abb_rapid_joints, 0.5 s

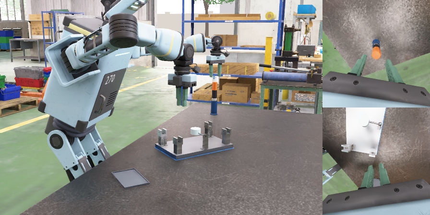R joints 138 32 -118 106 -72 72 -4, 469 -151 243, 0 0 -100, 94 -35 0, 15. L joints 112 66 -80 48 -96 97 -62, 495 668 252, 1 -1 -100, -69 -72 0, 52. Torso joints 445. Base. Camera 789 -1570 558, -27 94 -22, 96 28 0
T_ROB_R: MoveAbsJ [137.8,32.3,-117.8,106.2,-71.9,72.2,-3.8], vmax, fine, tool0;
T_ROB_R: g_MoveTo 15.4;
T_ROB_L: MoveAbsJ [111.7,65.9,-79.9,47.5,-95.9,96.9,-62.3], vmax, fine, tool0;
T_ROB_L: g_MoveTo 51.8;
Set_torso [445.5];
Set_base [0.0,0.0,0.0];

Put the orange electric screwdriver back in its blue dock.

T_ROB_L: MoveAbsJ [112.1,65.8,-79.9,47.3,-96.2,97.5,-62.4], vmax, fine, tool0;
